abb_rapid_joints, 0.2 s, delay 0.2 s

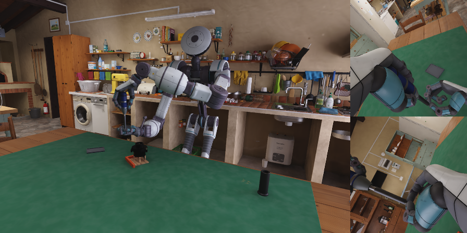R joints 25 20 -19 105 111 26 3, 761 -171 179, 81 56 20, 57 -82 -2, 0, tips 25 50 133, 28 68 136, 8 56 79. L joints 95 15 -62 87 71 -72 0, 758 -175 332, 1 -4 -100, -43 90 -4, 27, tips 21 -34 153, 33 -80 154, 9 -81 154. Torso joints 482. Base. Camera 1669 665 531, -86 -46 -21, -48 88 2
T_ROB_R: MoveAbsJ [24.9,19.6,-19.4,105.1,110.6,25.9,2.9], vmax, fine, tool0;
T_ROB_R: g_MoveTo 0.0;
T_ROB_R: Set_thumb [24.8,49.5,133.3];
T_ROB_R: Set_index [28.1,67.6,135.6];
T_ROB_R: Set_middle [8.4,56.2,79.1];
T_ROB_L: MoveAbsJ [95.2,15.3,-62.3,87.4,70.8,-71.7,0.3], vmax, fine, tool0;
T_ROB_L: g_MoveTo 26.6;
T_ROB_L: Set_thumb [21.4,-33.6,153.2];
T_ROB_L: Set_index [33.1,-79.8,154.3];
T_ROB_L: Set_middle [9.1,-81.5,154.0];
Set_torso [481.9];
Set_base [0.0,0.0,0.0];

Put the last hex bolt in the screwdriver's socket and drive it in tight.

T_ROB_R: Set_thumb [25.6,54.4,131.2];
T_ROB_R: Set_index [29.0,61.6,132.2];
T_ROB_R: Set_middle [8.4,56.3,79.0];
T_ROB_L: MoveAbsJ [95.4,15.4,-62.2,87.6,70.9,-71.8,0.4], vmax, fine, tool0;
T_ROB_L: g_MoveTo 11.7;
T_ROB_L: Set_thumb [22.9,-60.9,145.0];
T_ROB_L: Set_index [32.1,-68.8,151.3];
T_ROB_L: Set_middle [8.2,-66.7,147.2];
Set_base [-0.1,0.0,0.0];
